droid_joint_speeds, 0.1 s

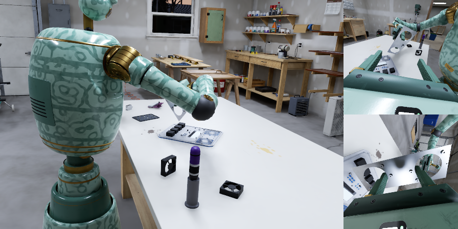R joints 49 53 -46 106 140 -73 24, 452 -131 229, -4 90 -43, -39 38 84, 75. L joints 53 49 -49 96 162 -72 112, 470 110 277, -10 -99 -10, -99 11 -13, 97. Torso joints 310. Base. Camera -607 -1062 557, 72 63 -28, 67 -74 4

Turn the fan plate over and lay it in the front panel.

[-0.11, -0.51, -0.03, -0.11, 0.07, 0.56, 0.24, 0.41, -0.42, -0.30, 0.30, 0.09, -0.35, 0.39, 0.21, 0.12, 0.004, 0.000, 0.000, 0.00]
